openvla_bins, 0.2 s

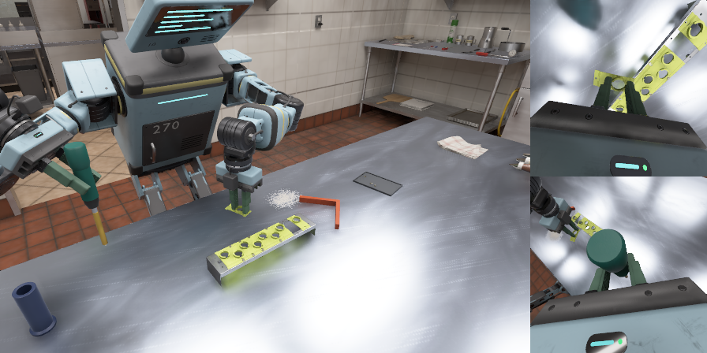R -328 10 585, 72 62 30, -6 49 -87, 29. L -66 80 844, 0 87 50, 85 27 -46, 25. Base. Camera 601, 0 -87 -49

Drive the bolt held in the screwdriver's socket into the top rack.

128 128 128 128 128 128 0 129 128 128 128 128 128 48 128 128 128
